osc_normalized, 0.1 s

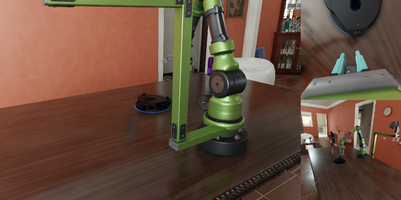R 344 -107 850, 1 5 -100, 92 -40 -1, 31. Camera -494 604 1175, 80 -51 -33, -54 -84 0

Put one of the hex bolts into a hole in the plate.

[-0.051, -0.064, -0.009, 0.010, 0.007, -0.175, 0.34]
